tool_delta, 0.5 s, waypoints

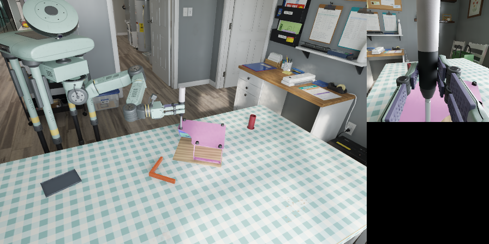R 0 523 1000, 98 -6 18, 18 -1 -98, 30. Base. Camera 777, 2 52 85, 100 -3 0

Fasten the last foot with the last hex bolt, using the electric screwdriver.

R495500501500500500470 B500500500
